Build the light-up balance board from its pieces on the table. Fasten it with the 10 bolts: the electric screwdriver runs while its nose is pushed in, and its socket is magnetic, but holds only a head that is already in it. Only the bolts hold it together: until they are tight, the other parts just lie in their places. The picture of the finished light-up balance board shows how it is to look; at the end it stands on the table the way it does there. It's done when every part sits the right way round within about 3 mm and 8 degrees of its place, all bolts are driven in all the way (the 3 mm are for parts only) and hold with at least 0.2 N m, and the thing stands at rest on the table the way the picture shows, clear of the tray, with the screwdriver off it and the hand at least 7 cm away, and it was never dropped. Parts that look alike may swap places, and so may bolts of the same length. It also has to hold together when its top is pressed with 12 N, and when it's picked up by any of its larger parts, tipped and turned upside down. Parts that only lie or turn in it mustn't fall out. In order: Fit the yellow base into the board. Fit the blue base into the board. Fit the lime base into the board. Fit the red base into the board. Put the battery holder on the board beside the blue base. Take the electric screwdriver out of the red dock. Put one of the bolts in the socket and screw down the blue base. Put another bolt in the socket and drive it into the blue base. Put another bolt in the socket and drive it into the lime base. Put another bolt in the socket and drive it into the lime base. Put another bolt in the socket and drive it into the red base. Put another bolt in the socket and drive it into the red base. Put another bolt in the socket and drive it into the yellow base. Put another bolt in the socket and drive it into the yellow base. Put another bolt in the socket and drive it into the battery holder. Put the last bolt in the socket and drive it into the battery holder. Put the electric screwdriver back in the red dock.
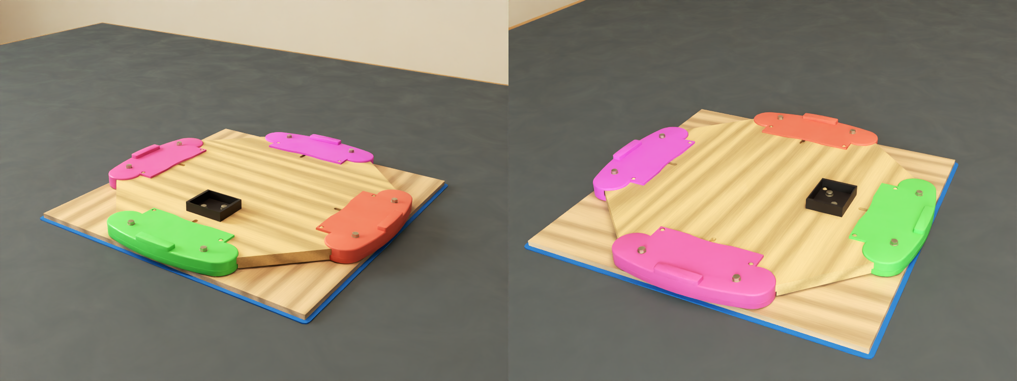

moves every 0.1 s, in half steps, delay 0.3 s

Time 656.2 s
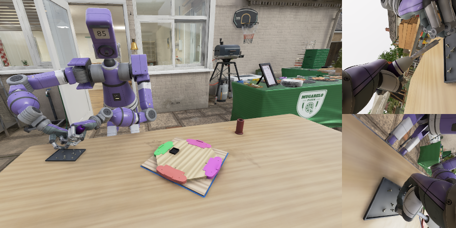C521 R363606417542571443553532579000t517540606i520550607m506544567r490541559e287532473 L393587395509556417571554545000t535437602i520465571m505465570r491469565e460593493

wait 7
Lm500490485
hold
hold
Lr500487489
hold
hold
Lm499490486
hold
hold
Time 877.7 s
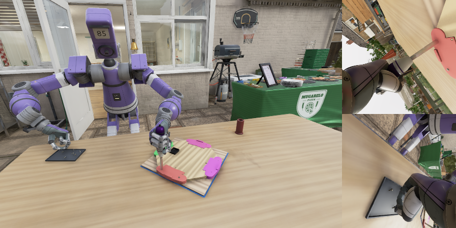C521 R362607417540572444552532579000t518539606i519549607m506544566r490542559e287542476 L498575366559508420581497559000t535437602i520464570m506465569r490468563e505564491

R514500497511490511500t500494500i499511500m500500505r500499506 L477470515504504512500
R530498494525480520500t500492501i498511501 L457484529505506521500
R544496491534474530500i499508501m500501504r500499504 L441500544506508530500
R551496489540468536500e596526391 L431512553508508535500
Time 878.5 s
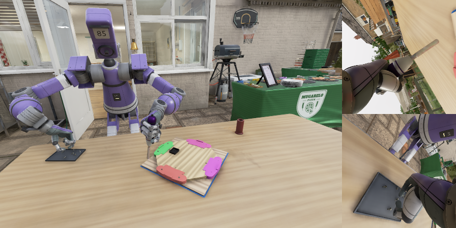C521 R370607416533589468532522592006t517532607i518562608m507544573r490540565e300549460 L486569374552521417583510555000t535437602i520464570m506465569r491468563e510562495

R532514495521482523500e596492461 L426520555507510539500
R516514497510490512500 L426518555507508539500m500490488
R505510498 L425520557507510539500
R500506500 L428520556507510537500
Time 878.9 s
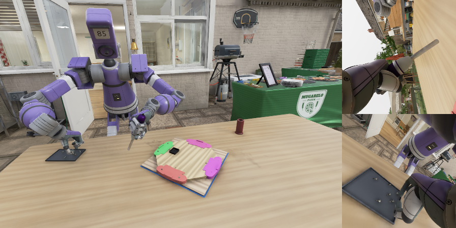C521 R381608415509600503503496600006t517532607i518562608m507544574r490540566e333550440 L467574388535540416580533550000t535437602i520464570m505465569r491468563e508571504

L437518547507508533500
L456512533506504524500
L479506516504502512500r499488490
hold
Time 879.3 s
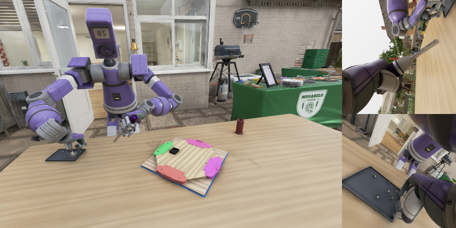C521 R382610414505600506501494600006t517532607i518562608m507544574r490540566e336550439 L451579399517551416572552546000t535437602i520464570m505465569r491468563e502579511

L499500504
Lm501490488
hold
Lr498488491
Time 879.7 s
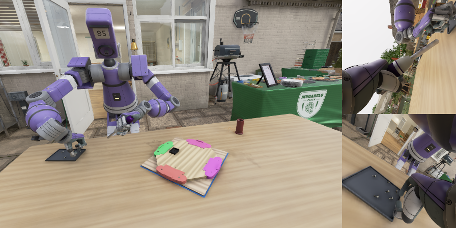C521 R382610414505600506501494600006t517532607i518562608m507544574r490540566e336550439 L447581402512553416568557546000t535437602i520464570m505465569r491468563e501581513

hold
hold
Lm500490488
hold
hold
Lr499489490
Li501492487
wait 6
Lm499490488
hold
hold
hold
Lm500490488
Lr500488490
hold
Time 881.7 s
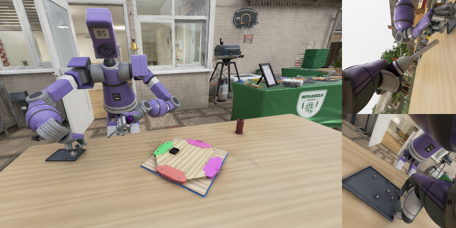C521 R382610414505600506501494600006t517532607i518562608m507544574r490540566e336550439 L447581402512553416568557546000t535437602i520464570m506465569r491468563e501581513

hold
hold
hold
Lm501490488
hold
hold
Lr499488490
hold
hold
Lm500490488
hold
Lr498488490
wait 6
Lm499490488
hold
hold
hold
Lm500490488r499488491
R496502499e497494497 Li502492487
R492502499
R483506500500502500500 L500498500
R478508502500504500500
R478512500
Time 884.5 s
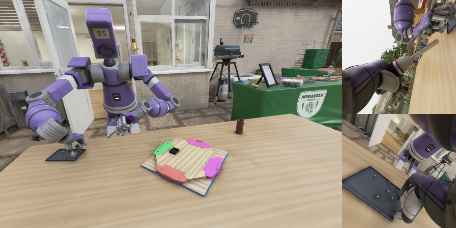C521 R382610414505600506501494600006t517532607i518562608m507544574r490540566e336549439 L447581402512553416568557546000t535437602i520464570m505465569r491468563e501582513

R485512499 Lm501490488
R492512499
R498508499
Li501492487r500489490
